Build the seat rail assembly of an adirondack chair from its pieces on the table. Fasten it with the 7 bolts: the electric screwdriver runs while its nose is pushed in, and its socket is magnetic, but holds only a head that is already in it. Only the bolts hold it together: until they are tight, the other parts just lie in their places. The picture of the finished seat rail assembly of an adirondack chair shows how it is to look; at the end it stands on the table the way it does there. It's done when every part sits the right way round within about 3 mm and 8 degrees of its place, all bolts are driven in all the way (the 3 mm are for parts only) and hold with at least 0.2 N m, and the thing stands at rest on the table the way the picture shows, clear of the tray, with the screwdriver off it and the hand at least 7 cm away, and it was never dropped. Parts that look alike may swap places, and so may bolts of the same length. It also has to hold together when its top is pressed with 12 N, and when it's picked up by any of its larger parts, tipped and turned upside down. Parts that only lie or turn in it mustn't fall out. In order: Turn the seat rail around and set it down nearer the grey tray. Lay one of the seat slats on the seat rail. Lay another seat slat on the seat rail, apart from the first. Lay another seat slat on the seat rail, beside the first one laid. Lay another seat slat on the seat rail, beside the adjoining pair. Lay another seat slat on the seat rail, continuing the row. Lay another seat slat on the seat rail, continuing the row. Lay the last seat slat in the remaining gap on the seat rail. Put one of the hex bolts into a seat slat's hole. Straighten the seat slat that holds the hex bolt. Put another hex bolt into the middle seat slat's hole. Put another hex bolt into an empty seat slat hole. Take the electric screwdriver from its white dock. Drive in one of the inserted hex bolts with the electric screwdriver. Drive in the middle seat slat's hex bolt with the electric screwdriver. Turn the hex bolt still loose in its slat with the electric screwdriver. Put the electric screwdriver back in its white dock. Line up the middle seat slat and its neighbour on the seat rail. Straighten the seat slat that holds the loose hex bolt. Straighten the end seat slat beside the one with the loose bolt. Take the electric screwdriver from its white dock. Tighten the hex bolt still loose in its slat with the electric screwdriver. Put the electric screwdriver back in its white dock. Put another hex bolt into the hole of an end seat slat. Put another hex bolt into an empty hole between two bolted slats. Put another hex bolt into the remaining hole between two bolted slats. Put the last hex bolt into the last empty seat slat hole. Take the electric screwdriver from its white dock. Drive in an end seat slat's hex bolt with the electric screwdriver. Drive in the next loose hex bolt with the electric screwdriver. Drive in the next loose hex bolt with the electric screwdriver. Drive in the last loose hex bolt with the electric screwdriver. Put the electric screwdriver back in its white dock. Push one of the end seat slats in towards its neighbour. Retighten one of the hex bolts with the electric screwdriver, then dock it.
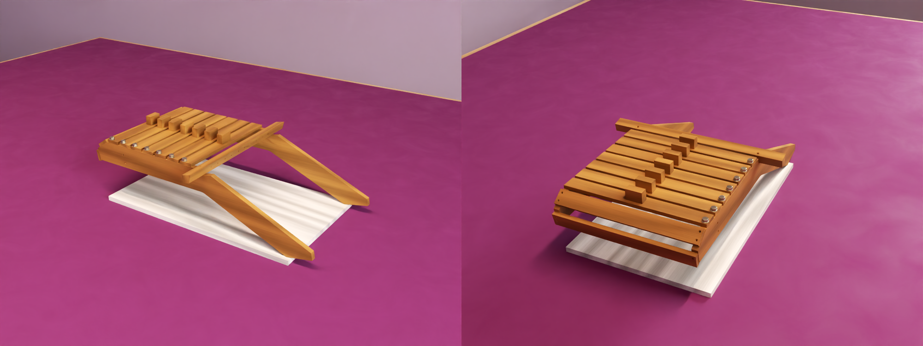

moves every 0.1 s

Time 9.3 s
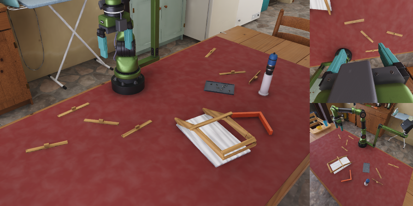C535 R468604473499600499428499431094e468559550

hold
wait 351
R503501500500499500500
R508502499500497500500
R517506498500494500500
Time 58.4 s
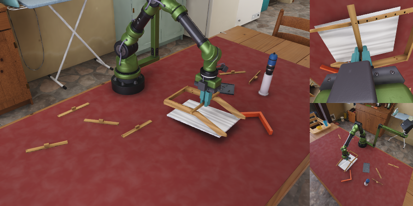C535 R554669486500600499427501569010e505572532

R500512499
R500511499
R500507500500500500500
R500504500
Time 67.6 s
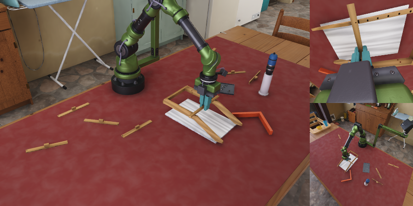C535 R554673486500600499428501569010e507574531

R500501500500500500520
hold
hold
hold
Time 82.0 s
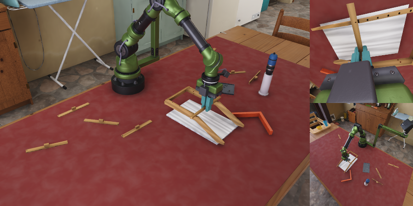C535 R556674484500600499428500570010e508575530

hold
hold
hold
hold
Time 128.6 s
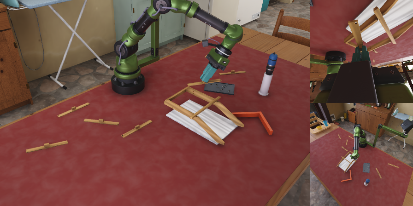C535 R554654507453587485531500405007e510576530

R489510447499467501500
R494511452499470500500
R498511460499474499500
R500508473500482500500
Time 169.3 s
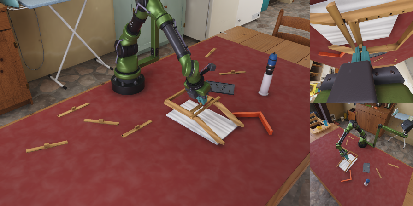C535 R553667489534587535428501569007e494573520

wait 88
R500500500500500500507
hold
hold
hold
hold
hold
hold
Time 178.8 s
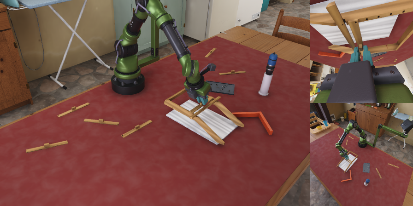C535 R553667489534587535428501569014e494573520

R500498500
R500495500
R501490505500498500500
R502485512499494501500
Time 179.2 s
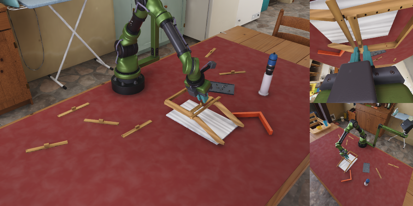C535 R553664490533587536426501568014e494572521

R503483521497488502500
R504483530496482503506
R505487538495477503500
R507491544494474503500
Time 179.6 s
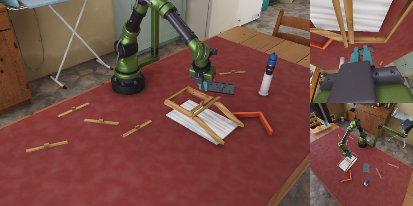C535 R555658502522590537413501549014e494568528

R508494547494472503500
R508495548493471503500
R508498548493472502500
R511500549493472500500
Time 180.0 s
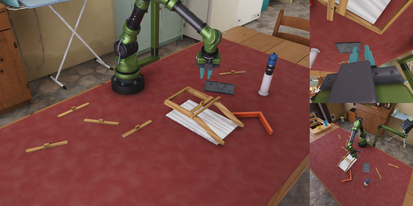C535 R559656524502595532400501504020e495566536

R512503549493472500500
R513503550493472499500
R514504549493472498500
R514505547493472497500
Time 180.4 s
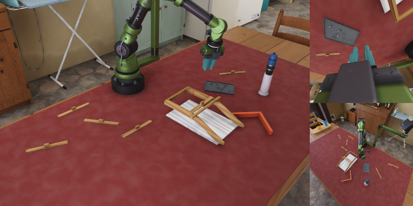C535 R565658546492598520407500462020e499566542

R513507546494472497500
R512508547494472496500
R512509547495472495500
R512508547495473495500
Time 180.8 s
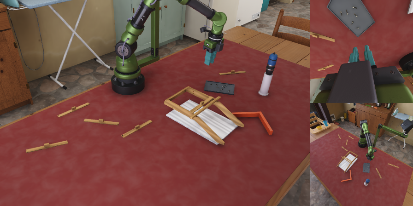C535 R570661566493599508431500428020e505568548

R512508546496473495500
R512509547496472494500
R512511548497472493500
R512511550498472493500
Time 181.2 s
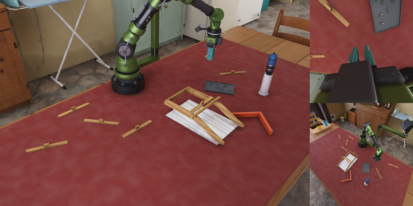C535 R575665586500600500466500406020e512572555

R512510550498472493500e516512515
R512509550499472492500
R513509549500472492500
R514510549501472492500
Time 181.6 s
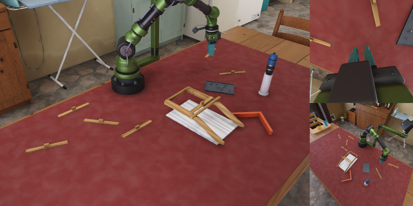C535 R581669608511599501507500400020e519578562

R515511548502472492500
R516512548502472493500
R515512551503472493500e521526513
R514511554503472493500e524532510
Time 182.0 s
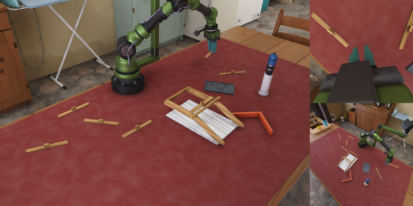C535 R587674629519598510547500412020e526587570

R512509553504472493500e523534510
R511508552505473494500e520534511
R511505546506475495500e517534511
R511502540505478496500
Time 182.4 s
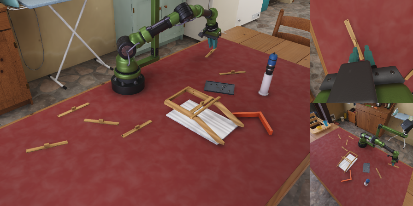C535 R591677648520595522574500433020e535602575

R509500529504483497500e508524512
R505501519503489498500
R503501509502495499500
hold
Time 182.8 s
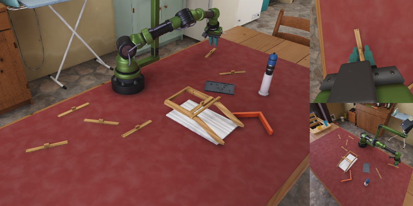C535 R594677657519594529585500448020e537609579

hold
hold
hold
hold
R500500500
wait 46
R499502500
R498506500500499500500
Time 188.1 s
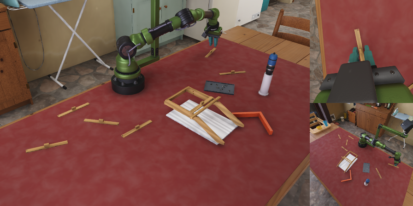C535 R594678657519594529585500448020e537609579

R496511499e504506495
R493516499
R493518499
R496516499
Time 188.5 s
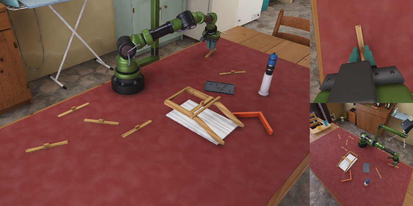C535 R591684657518594530586500448020e539611577

R499512498e503507497
R500508499
R500505500
hold
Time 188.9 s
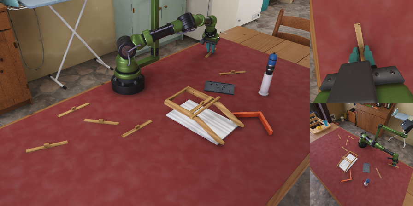C535 R591688657518594530586500448020e540613577

hold
R500499500500500500488
hold
hold
hold
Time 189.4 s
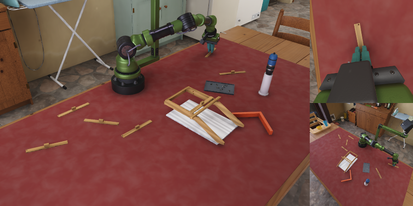C535 R591687657518594530586500448007e539613577

R500501500500500500497
hold
hold
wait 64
R500500500
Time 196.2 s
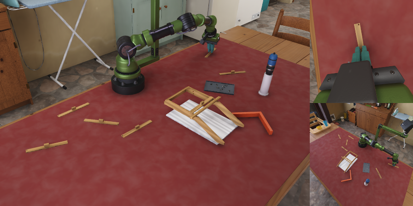C535 R591687657518594530586500448007e540613577

R500497500
R499493499
R497488494500504500500
R495485486500510500500
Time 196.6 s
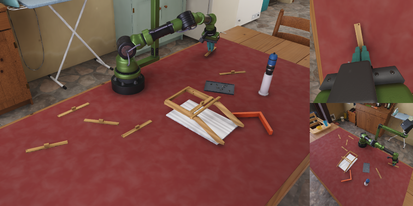C535 R590684655520594529583500445007e539611575

R492482474500517500500
R489481464500523500500
R486482456500528500500
R485483452499531500500e478460476
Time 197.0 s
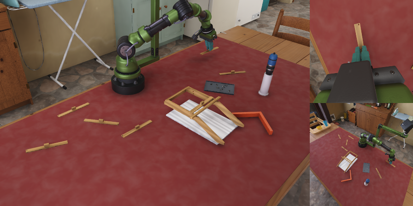C535 R585676639529593521559500419007e533595566

R484484450499532500500
R483484449500532501500
R482484449500532501500
R481483449500533501500
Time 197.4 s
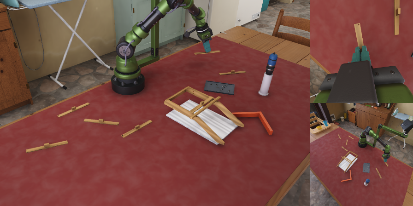C535 R578669618535594506516500401007e521580558

R480483450499533500500
R480483450499532500500
R480484450500532501500e467479490
R481484449500533501500
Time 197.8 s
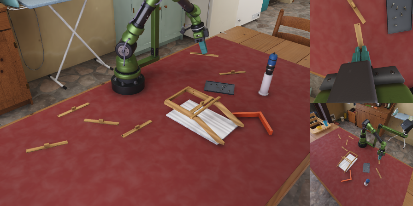C535 R569662596534594490469501405007e506569554

R480485449500533501500
R480487449500532501500
R479489448499532501500
R478490448499532500500
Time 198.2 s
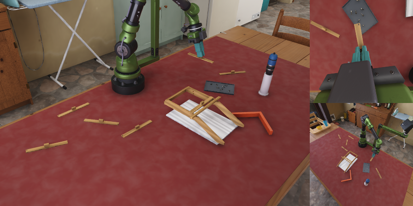C535 R562658577526594477433501426007e492562553

R478492448500532500500
R479494448500532500500
R479495448500532501500
R479495449500532501500
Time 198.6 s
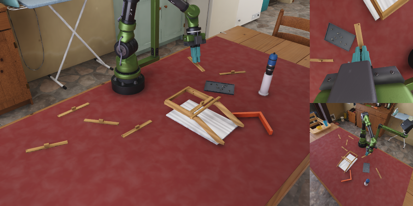C535 R551655552511594468404501470007e481560554

R479495450499532501500
R480496451499532500500
R479498452499532500500
R478501453500532500500
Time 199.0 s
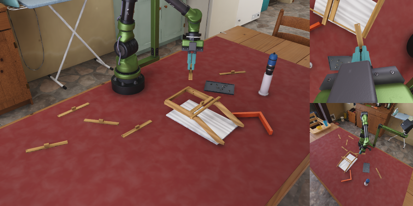C535 R543653533497594466401501512007e478559553

R478505453500532500500
R478509454500531500500
R480511460499528501500
R484512468499524501500
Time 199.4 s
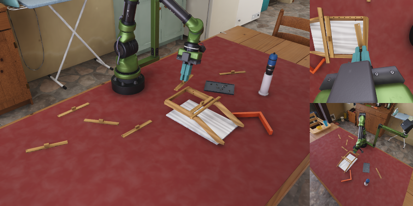C535 R533657513480594472418500558007e481560548

R489510477499517500500
R494507485500511500500
R497503493500505500500
R499501498
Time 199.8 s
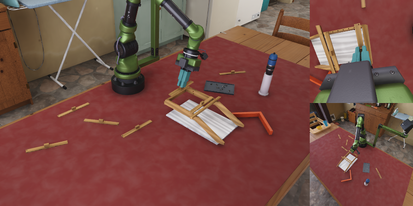C535 R530660507476594475428500569007e484561544

hold
hold
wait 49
R500502500
R500505499
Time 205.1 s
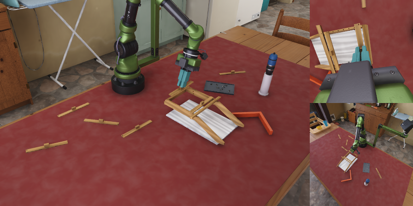C535 R531660507477594475427500569007e484561544

R499509499
R499513500500501500500
R499514500
R499513499
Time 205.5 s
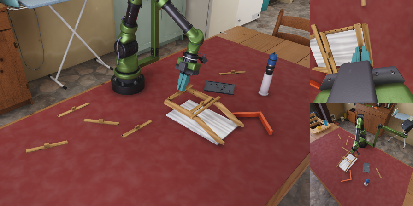C535 R530665507476594475428500569007e487562541

R499509499
R499506500
hold
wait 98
R500501500500500500507
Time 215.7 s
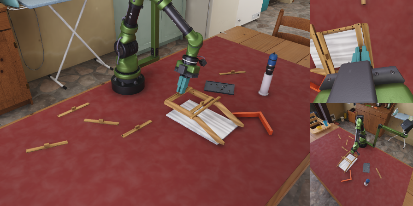C535 R530668507476594475428501569007e488563540

hold
hold
hold
R499499500
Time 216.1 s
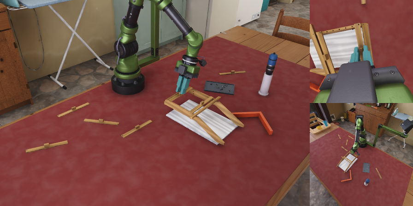C535 R530668507476594475428500569014e488563540

R499496499
R497491497500498499500
R493485494501494499500
R487482489502488498500
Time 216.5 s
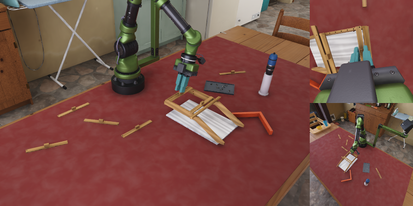C535 R528664505478594474425501566014e484561543

R479482482504481497500
R472485477505475497518
R468491473506471497500
R466497472507469498500
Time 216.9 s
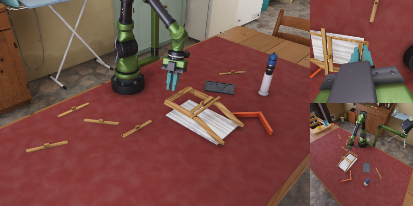C535 R517658496491597476407501538014e473559552

R465503473507468499500
R464508474507467500500
R463514473507466500500
R464519474507466501500
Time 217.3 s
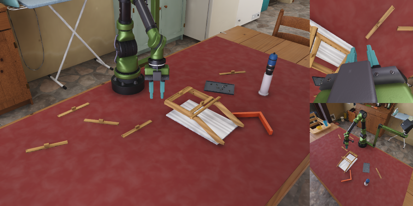C535 R502661485502599485400500491032e472559549

R465524477507466502500
R468528480507467503500
R473528482506471503500e500510460
R480526485504476503500
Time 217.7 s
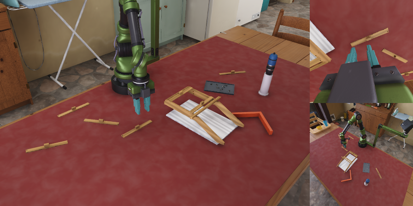C535 R488673476503600497415500448032e473562533

R487519491502483503500
R492512496501489502500
R497505498
R499502499
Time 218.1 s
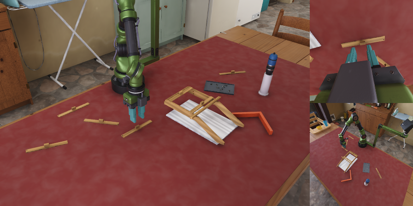C535 R484678473500600499425500433032e473565526

hold
R500500500
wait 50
R500503499
R499507499
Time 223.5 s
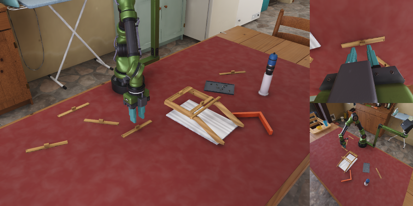C535 R484679473500600499425500434032e473565525

R498513499
R497517500
R499517500500501501500
R500515500
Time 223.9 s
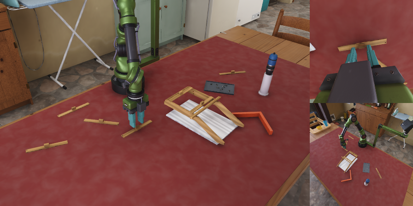C535 R483685473500600499425499434032e473567521

R501511500500500500500
R500508500
hold
hold
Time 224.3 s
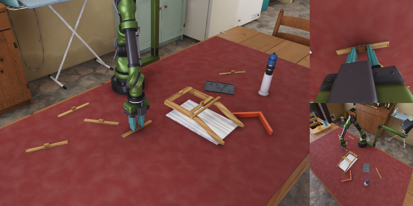C535 R483689473500600499425499434032e474569518

R500500500500500500483
hold
hold
hold
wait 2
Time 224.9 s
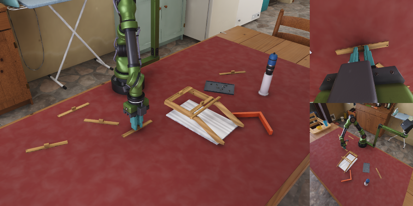C535 R483689473500600499425499434018e474569518

hold
hold
R500500500500500500497
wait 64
R500499500
R500497500
R501491500
R503483499
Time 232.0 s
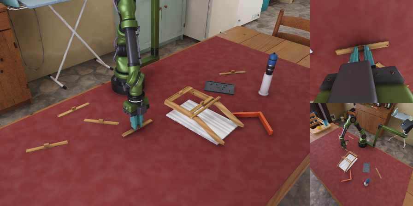C535 R483687473500600499425499434017e474568519

R507475500500499500500
R512467503
R518462505500499500500
R524461506500499500500
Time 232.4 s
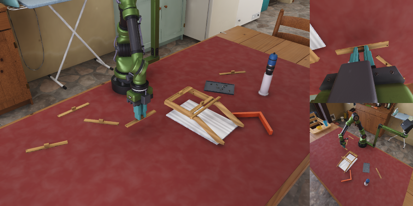C535 R488674474500600499426499433017e474564529

R530461508500498500500
R535463510
R538466511501499500500
R541471511501499500500
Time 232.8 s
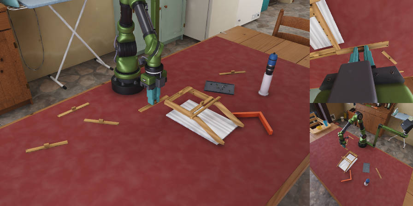C535 R501660477500600499427499432017e475561538

R544476511500498500500
R546483511
R547490512500499500500
R548498514501498499500
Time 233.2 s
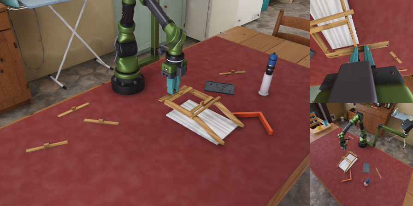C535 R522650482499600499428499430017e478561539

R547505516
R545513516500499500500
R540519514500498500500
R532522511
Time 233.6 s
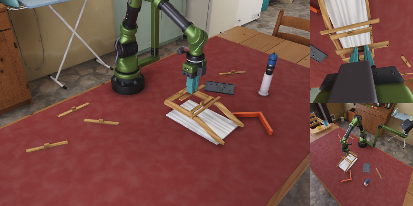C535 R541655489499600499430499428017e487564533

R524520507
R515516505
R508510502
R503504501
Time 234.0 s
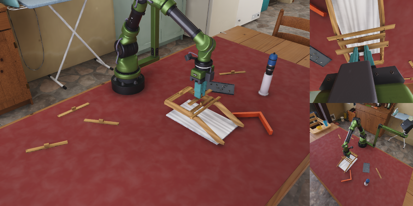C535 R548661491500600500431499428017e492567529

R501501500
hold
hold
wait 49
R499502500
